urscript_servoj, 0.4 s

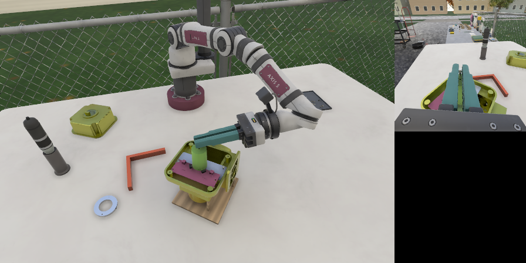R joints -20 73 42 -123 138 -106, 507 -51 216, -9 -98 -16, -99 11 -10, 6. Camera 866 -125 561, -74 15 -65, 22 97 -4
servoj([-0.3446, 1.2790, 0.7350, -2.1501, 2.4016, -1.8507])
rq_move(236)

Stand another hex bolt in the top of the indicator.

servoj([-0.3428, 1.2683, 0.7535, -2.1093, 2.3823, -1.8024])
rq_move(254)
